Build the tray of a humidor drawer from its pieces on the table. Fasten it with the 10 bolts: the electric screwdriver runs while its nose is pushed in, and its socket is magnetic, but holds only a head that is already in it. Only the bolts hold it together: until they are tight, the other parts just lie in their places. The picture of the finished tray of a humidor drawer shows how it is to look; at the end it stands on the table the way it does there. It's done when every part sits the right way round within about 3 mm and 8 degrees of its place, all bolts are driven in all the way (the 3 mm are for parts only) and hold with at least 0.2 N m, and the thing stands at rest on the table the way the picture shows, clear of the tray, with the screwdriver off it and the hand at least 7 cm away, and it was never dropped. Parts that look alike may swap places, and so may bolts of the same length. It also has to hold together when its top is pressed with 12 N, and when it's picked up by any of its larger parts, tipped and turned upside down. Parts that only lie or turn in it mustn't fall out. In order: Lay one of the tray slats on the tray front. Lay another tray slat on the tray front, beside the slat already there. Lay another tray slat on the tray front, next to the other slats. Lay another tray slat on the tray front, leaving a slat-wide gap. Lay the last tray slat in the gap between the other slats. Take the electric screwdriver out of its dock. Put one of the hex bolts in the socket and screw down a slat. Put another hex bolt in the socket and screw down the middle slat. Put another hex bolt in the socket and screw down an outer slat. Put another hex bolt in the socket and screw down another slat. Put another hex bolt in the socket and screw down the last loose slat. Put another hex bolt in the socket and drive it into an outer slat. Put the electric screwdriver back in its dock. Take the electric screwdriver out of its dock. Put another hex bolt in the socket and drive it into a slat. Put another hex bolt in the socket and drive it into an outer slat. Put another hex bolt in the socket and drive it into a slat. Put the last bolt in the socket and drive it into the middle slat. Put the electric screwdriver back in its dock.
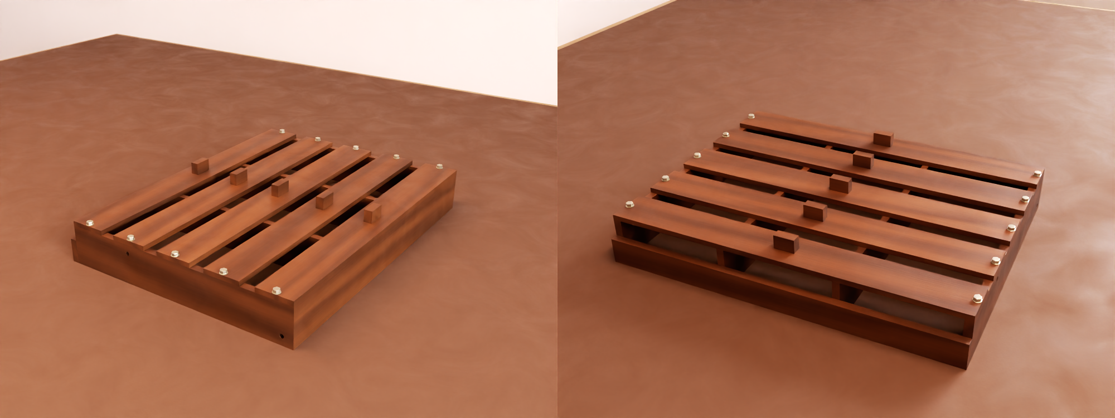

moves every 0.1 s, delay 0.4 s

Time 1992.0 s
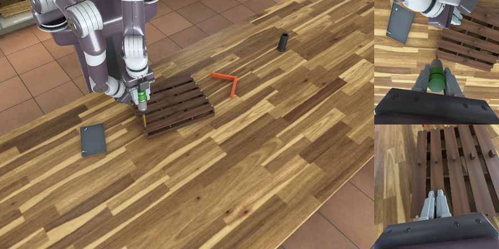C551 R454741484557574535552500414008e424629460 L460700445498600503586500551033e460597495

L499502501
L499501501
hold
hold
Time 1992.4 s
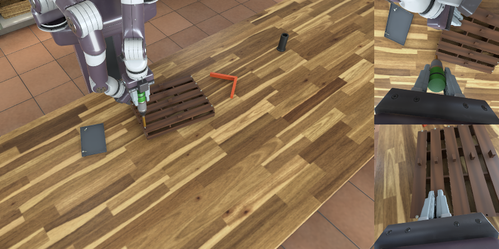C551 R454741484557574535552500414008e424629460 L460703446498600503586500551033e460598494

hold
hold
hold
hold
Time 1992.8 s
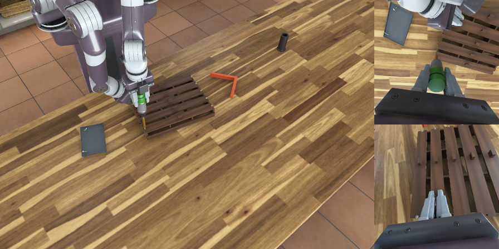C551 R454741484557574535552500414008e424629460 L459704446498600503586500551033e459599494

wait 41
L500499501
L500501500
L500502500
hold
L501502501
L501502500
L501503499
L501504498
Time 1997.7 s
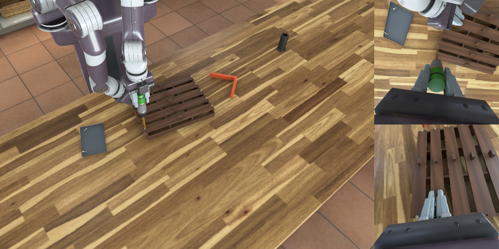C551 R454741484557574535552500414008e424629460 L459705445498600503586500551033e459599494

R500499501500500500500 L500499501500500500500
hold
hold
R500500501
